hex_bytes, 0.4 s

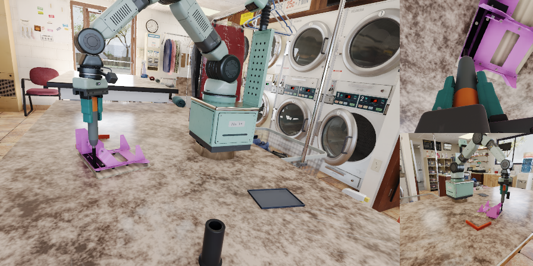R -323 183 678, 1 100 -1, 28 0 96, 30. Camera 371, 3 28 96, 99 -10 0

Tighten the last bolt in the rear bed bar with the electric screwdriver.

8008027B4800800800FF4
